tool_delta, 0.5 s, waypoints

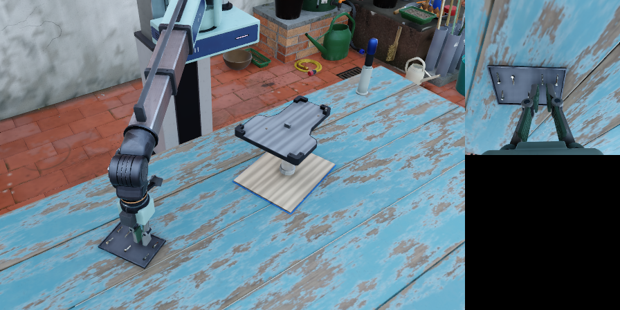R -231 843 666, -1 100 -2, 93 0 -37, 12. Base. Camera 878, 0 65 76, 100 0 0

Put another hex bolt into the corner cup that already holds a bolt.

R495500518500500501500
